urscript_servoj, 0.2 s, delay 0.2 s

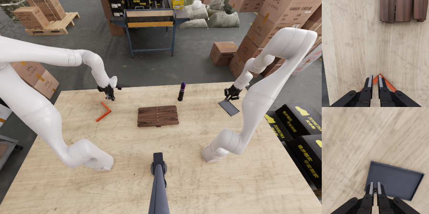R joints -33 43 3 94 -6 48 -13, 462 -594 60, -3 8 -100, -80 -60 -2, 6. L joints -34 37 -56 106 36 57 52, 470 304 151, 0 0 -100, -100 0 0, 11. Camera -89 -5 814, 56 -4 -83, -7 -100 0
servoj([-0.5836, 0.7470, 0.0509, 1.6320, -0.1106, 0.8408, -0.2320]) # right
rq_move(237) # right
servoj([-0.5858, 0.6436, -0.9794, 1.8454, 0.6296, 0.9988, 0.9065]) # left
rq_move(223) # left

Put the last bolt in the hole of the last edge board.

servoj([-0.6497, 0.6531, -0.1285, 1.7859, -0.1167, 0.8442, 0.0690]) # right
rq_move(255) # right
